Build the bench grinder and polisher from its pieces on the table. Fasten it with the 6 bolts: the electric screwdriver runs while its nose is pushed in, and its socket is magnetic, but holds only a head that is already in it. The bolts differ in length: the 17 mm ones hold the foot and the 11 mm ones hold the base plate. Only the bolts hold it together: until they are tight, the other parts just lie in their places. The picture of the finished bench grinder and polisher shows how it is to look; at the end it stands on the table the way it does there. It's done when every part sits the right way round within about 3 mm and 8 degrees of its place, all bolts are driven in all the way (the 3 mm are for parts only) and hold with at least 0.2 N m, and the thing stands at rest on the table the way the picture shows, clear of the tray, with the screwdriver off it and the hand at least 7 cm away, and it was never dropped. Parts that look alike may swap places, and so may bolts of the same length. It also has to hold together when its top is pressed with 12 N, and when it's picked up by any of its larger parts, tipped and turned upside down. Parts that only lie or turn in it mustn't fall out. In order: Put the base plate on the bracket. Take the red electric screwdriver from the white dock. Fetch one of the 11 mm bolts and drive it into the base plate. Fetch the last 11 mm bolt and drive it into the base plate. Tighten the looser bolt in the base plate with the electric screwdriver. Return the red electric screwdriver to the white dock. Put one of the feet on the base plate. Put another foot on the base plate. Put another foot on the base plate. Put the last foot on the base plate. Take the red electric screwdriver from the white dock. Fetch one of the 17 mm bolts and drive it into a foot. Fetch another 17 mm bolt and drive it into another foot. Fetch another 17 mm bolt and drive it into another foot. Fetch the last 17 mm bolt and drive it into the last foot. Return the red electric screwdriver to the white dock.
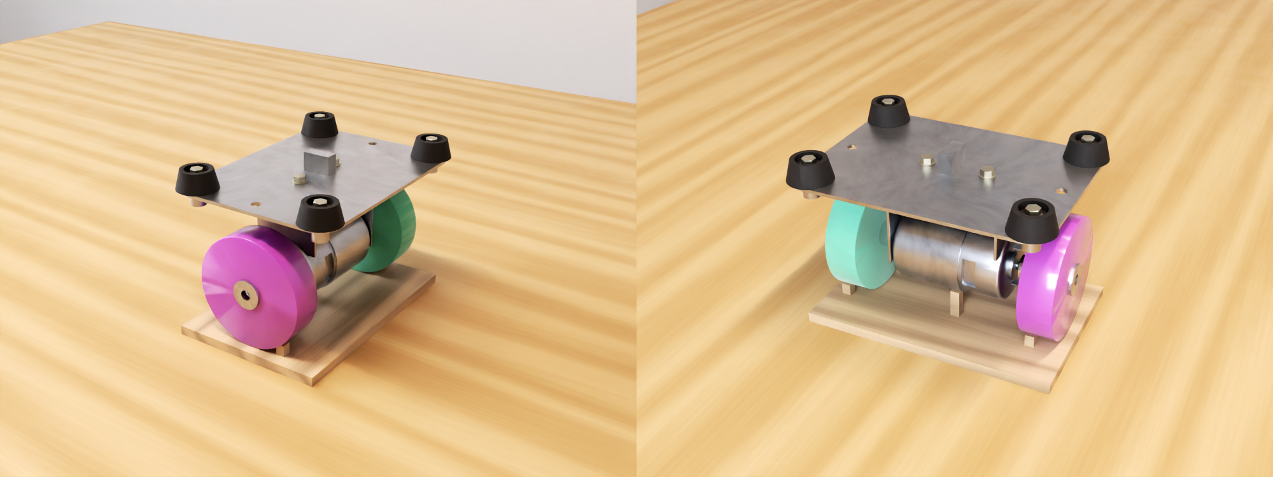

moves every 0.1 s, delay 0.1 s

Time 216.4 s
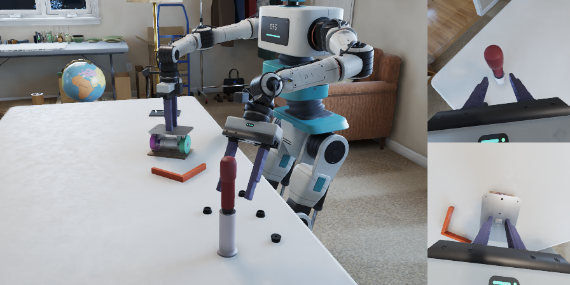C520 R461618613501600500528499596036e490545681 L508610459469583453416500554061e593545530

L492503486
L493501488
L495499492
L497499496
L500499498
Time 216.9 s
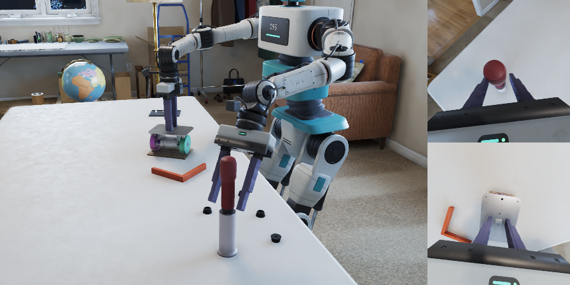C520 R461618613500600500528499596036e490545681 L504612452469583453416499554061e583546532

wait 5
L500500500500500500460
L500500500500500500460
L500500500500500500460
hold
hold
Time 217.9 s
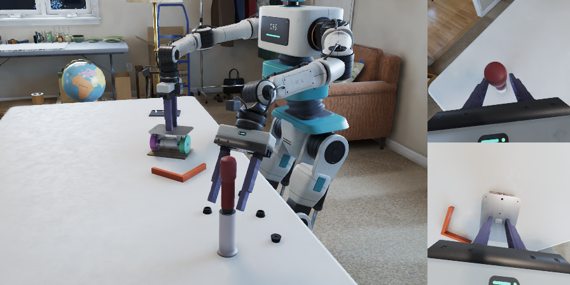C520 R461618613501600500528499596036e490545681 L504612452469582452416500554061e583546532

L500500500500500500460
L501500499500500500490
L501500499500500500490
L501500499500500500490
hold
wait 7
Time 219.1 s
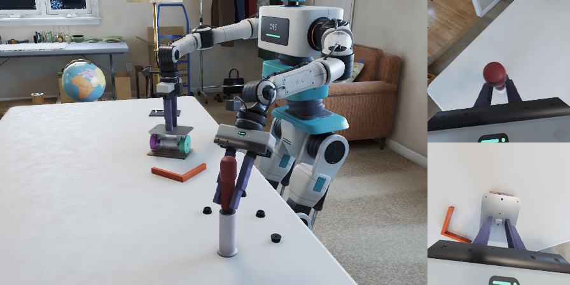C520 R461618613501600500528499596036e490545681 L504612452468582453416499555030e582546532

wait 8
R500498500 L501499499
R500491501 L501494499
R499485504500502500503 L501486499
R498484512499505500500 L501475499
R496487522499509500507e485491529 L500468500
R493494535499514500500 L499463500e502485498
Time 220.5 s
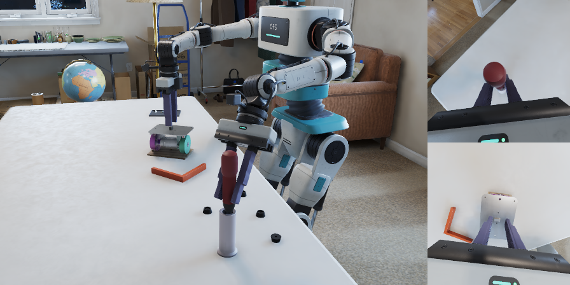C520 R461613615500600500532500595036e488543685 L505607451469583453416500554030e583545532

R492500544499518500511e484501549 L500460500
R490503547498520500500 L499458503
R490506548499520500503 L498463507500501500500
R489504547499520500500 L494467514500502500500
R489504547499520499504e498500547 L492473523500504500500
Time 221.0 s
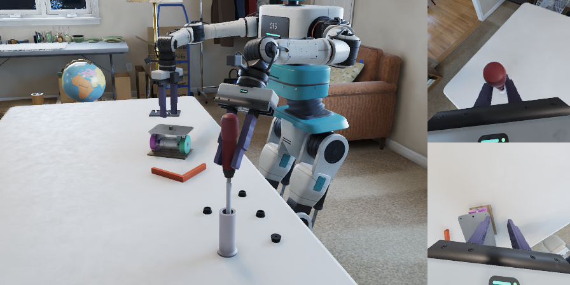C520 R457613638499600497561503579050e481543711 L504586453469583453416500555030e585536531

R489503548498520499500 L489482535500506500500e512496498
R489502548498519499504e505500545 L486489544501507499500
R490502547499519499500 L485491548501507499500e510497498
R491503546499520500504 L484492550501508500500
R490506546499520499500 L486496550501508499500
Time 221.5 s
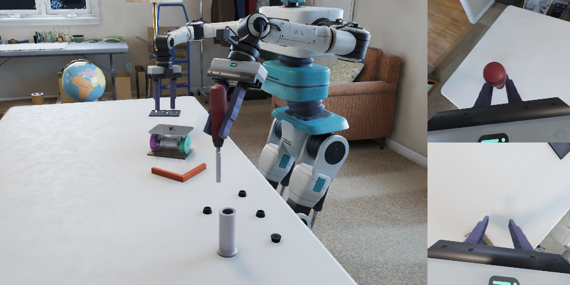C520 R451614665498600494586505550058e483542737 L498576473464583457423500564030e590533530

R489503547498520499500 L485494551501509499500
R490504548498520499500 L485494551501509499500
R490504548498520499500 L486494551502508500500e496496501
R489505548498519499500e518498531 L486493550502508500500
R489504549498519499505 L486492550501508499500e490496501
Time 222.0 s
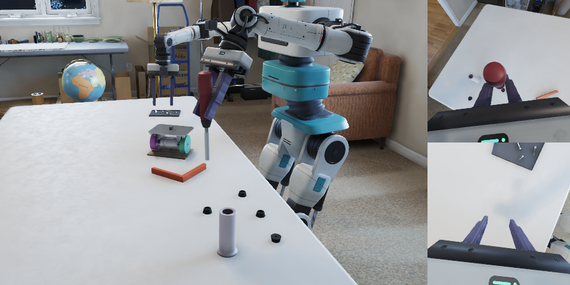C520 R446617691496600491599505513062e492544758 L490574500459584464434500575030e591533530

R489503549498520499500 L486492551501508499500
R490504548498520498500 L486495550501508499500
R489503546498520498497 L486493550501509500500
R489504544498519499500 L486493550500509500500e483495504
R492507539498516499500 L486493550500508500500
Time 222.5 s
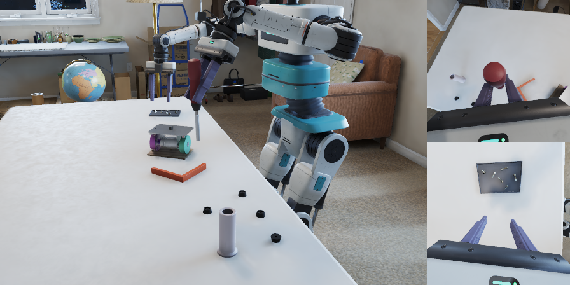C520 R441619717495599489597502475067e502542772 L483570528455585472446500584030e584532531

R494510532499513500500 L485492550500508501500
R496514519500508500500 L485492550500508501500e478494508
R498514508500503500500 L486492550500508501500
R500511503 L486493549500508501500
R500505501 L486493549500508501500
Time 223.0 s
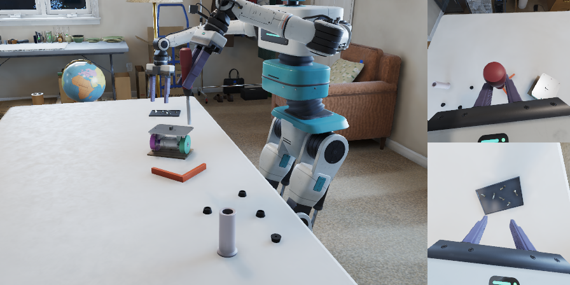C520 R438624731494599488590500456064e506543776 L476567553451584477458500591030e572529535

R501503500500500500500 L487494549500508501500e474494514
R500501500 L486494549500508501500
L484493549500509501500
L483492549500509501500e473492521
Re500498500 L484492549500508501500
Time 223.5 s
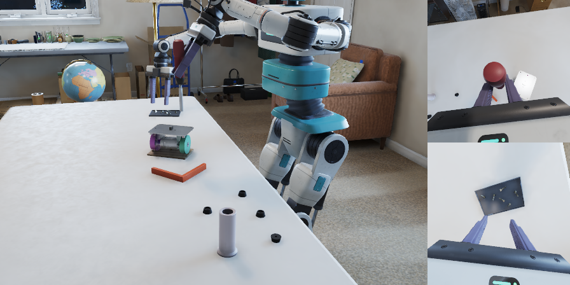C520 R438627732494599487590500456064e506543776 L468563584446583486475500597030e557527544

L486494547500507501500
L489497542500507501500
L491503533500506501500
L494507520
L498511510
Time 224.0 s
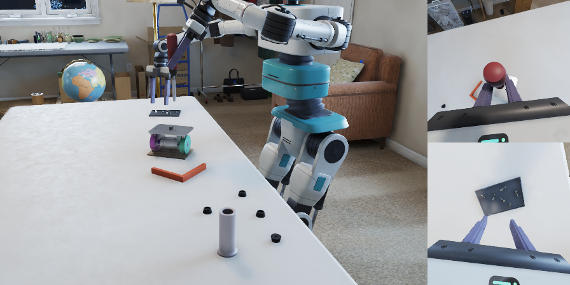C520 R438627732494599487590500456064e506543776 L461562608444583493488500599030e544524556

L501509504501501500500
L501505501
hold
L501500500
hold
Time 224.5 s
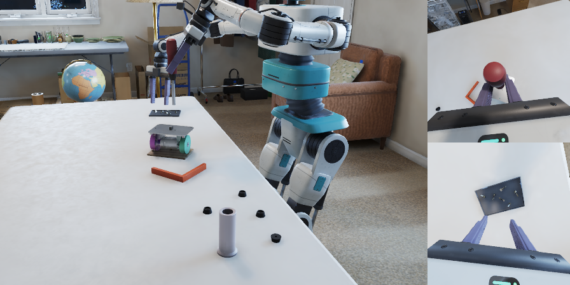C520 R438627732494599487590500456064e506543776 L461566611444583495489499599030e543526557

hold
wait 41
R500500501500503500493
R499501503500509499500
R498501506500517497486
R497502508501524496500
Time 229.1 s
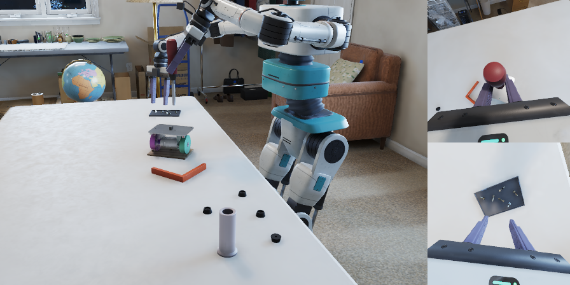C520 R438627733494599488585499447051e506543776 L461566610444583494489499599030e543526557

R497503509501528496493
R498504510501529496500
R498503511501530497494
R497503511501531497500
R497503511501531497493
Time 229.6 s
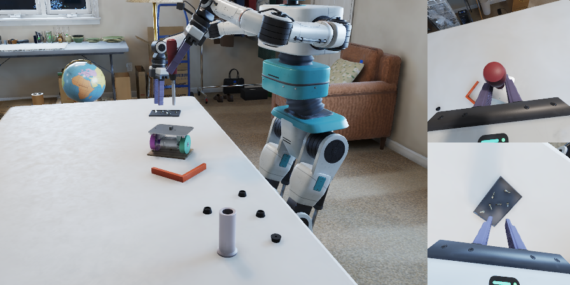C520 R436628738496600492545495411037e505544775 L461566610444583494489499599030e543526557

R497503510501530497500
R497502510501530497493
R497503511502531498500e497498497
R497503511502531498493
R497503510502530498500
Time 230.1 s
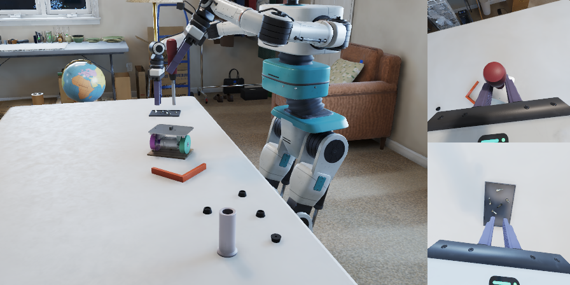C520 R435630743498600497486496401016e504544773 L461566610444583494489499599030e543526557

R498505510502528498500
R497507509501525499500
R498510507501519499500
R499512503501511500500
R500512501501504500503
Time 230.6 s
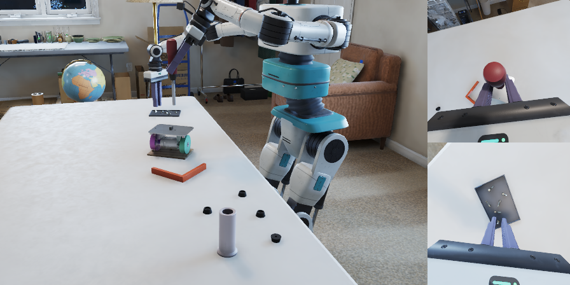C520 R433634748501600499444500417016e502546771 L461566610444583494489499599030e543526557

R500509500500501500500
R499505500
R499502500500500500495
hold
hold
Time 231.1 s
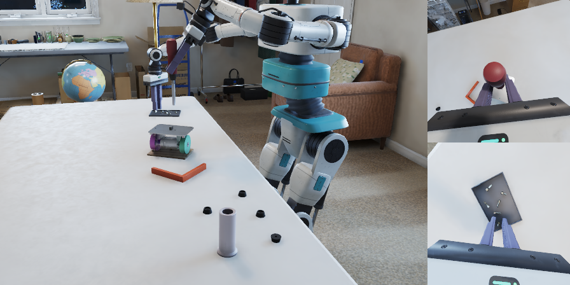C520 R433638748501600500442500418019e501548770 L461566610444583494489499599030e543526557

R501500500500500501506
hold
hold
hold
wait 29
R499502500
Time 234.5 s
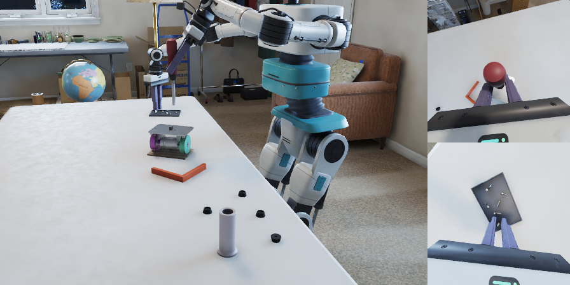C520 R433638748500600500442500418015e502547770 L461566610444583494489499599030e543526557

R499504499500499500500
R499505499
R500505500
R500505500
R500504500
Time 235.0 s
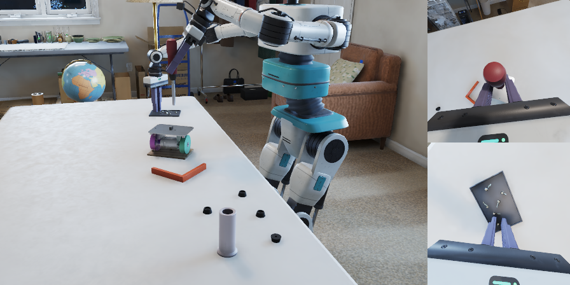C520 R433640748500600500443500418015e501548769 L461566610444583494489499599030e543526557

R500502500
hold
R500500500500500500497
R500500500500500500496
R500500500500500500508
hold
R500500500500500500497
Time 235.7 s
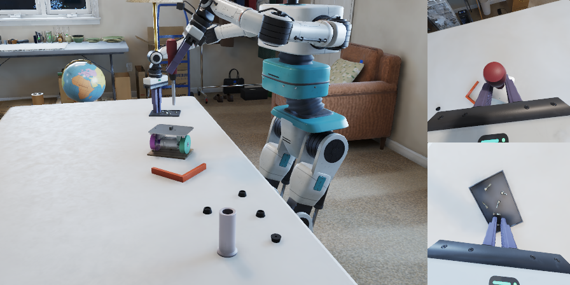C520 R433641748500600500443500418011e501549769 L461566610444583494489499599030e543526557

hold
hold
hold
hold
R500500500500500500497
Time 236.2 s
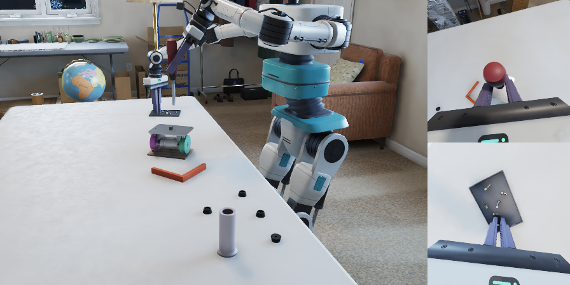C520 R433641748500600500443500418009e501549769 L461566610444583494489499599030e543526557

hold
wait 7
R501498500
R501495500500501500500
R500493500500505500500
R499493499500511500500
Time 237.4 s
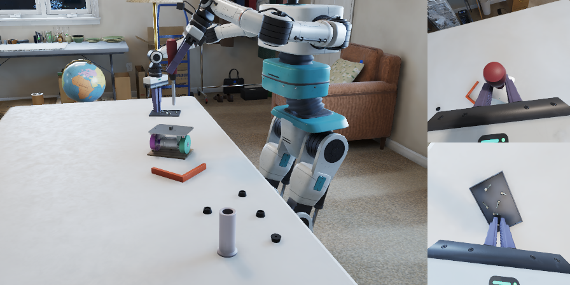C520 R433640747500600500442500419008e501549769 L461566610444583494489499599030e543526557

R498494498500518500500
R498497497500524500500e497497498
R498499495500528500500
R498499495500530500500
R499500496500531500500
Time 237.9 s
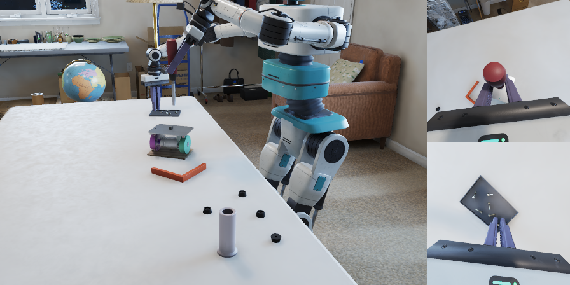C520 R432638746500600500417500445008e500548769 L461566610444583494489499599030e543526557

R499500496499531500500
R499500495499528500500
R499501496500525500500
R500503497500519500500
R500505498500511500500
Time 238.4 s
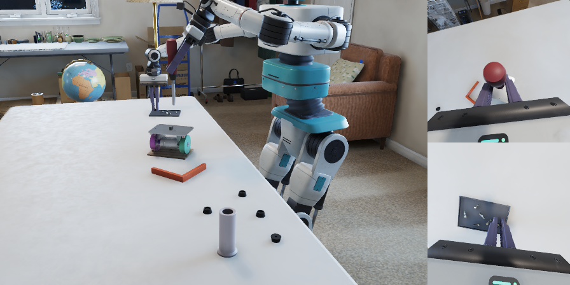C520 R430638743500600499400500501008e499549767 L461566610444583494489499599030e543526557

R499505499500505500500
R499505500
R500504500
R500503500
hold
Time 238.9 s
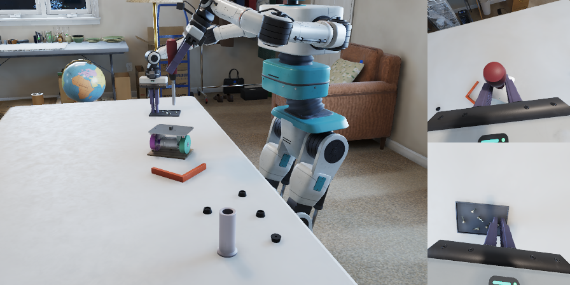C520 R430641743500600499400500508008e499550766 L461566610444583494489499599030e543526557

R501501500500500500506
R501500500
hold
hold
hold
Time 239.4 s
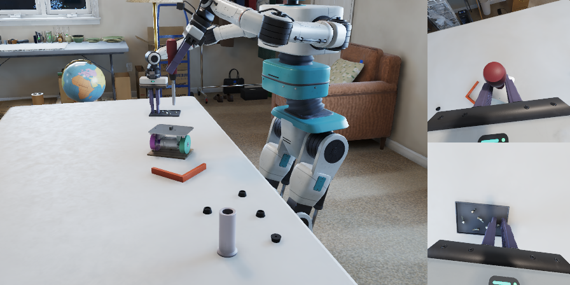C520 R430641743500600499400500508014e499550766 L461566610444583494489499599030e543526557

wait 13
R500499500500501500503
R500496502
R500493505e501493503
R501492509500499500495
R501493512
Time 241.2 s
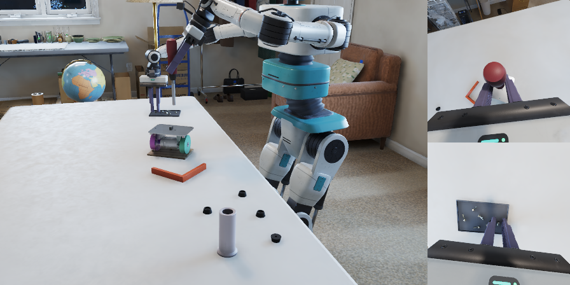C520 R430640744500600499400500509017e499549767 L461566610444583494489499599030e543526557

R501496512
R500499509500501500505
hold
R500500501
hold
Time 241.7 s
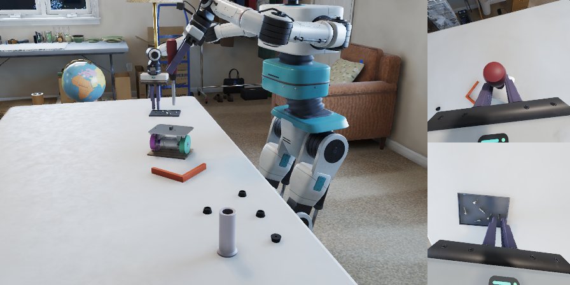C520 R431638749500600499400500509012e500547769 L461566610444583494489499599030e543526557

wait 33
R500500500500499500500
R500502500500498500500
R500505500500497500500
R501507500500497500500
R501507500500497500500
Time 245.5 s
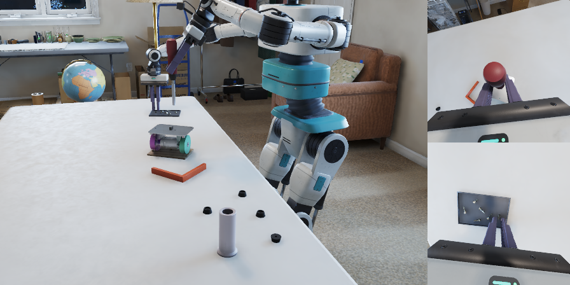C520 R431639749500600499400500505012e500548768 L461566610444583494489499599030e543526557

R500505500
R500503500
R500502500
hold
R501501500
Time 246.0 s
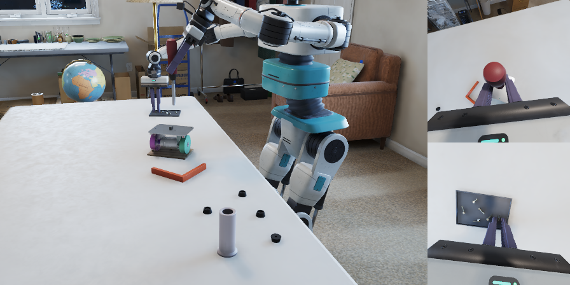C520 R431641749500600499400501503012e500549768 L461566610444583494489499599030e543526557

R501501500500499500497
R500500501500499500505
R500500500500500500500
R500500500
R500500500500500500497
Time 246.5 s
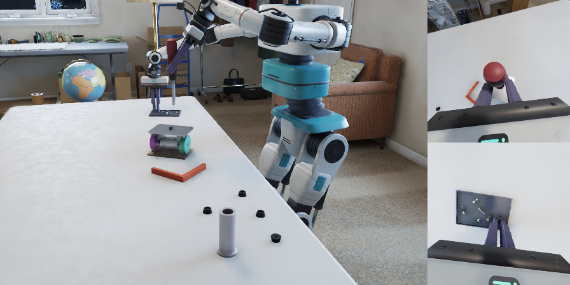C520 R431642749500600499400500503007e500549768 L461566610444583494489499599030e543526557

hold
hold
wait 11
R500497500
R500489499
R502482494498500500500 L500498500
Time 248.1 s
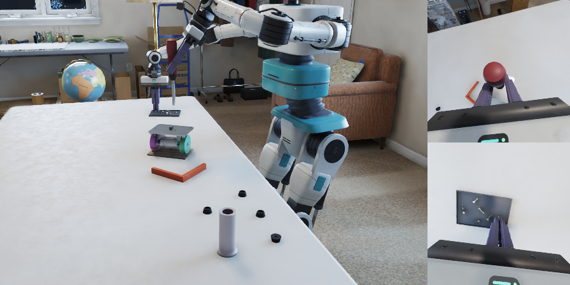C520 R431641749500600499400501503003e500549768 L461566610444583494489499599030e543526557

R505478485496499499500
R507479474492498498500
R511484462487497496500
R513488453485497496500
R514490448484496495500
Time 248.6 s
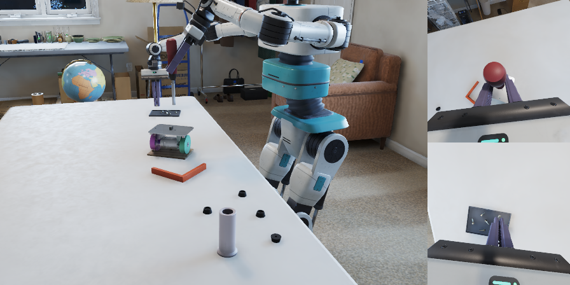C520 R434630735504599484400504499003e502546770 L461566610444583494489499599030e543526557

R514490446483496495500e496502495
R513489445482496495500
R513488445482496496500
R515488445482497496500
R515487445482497497500
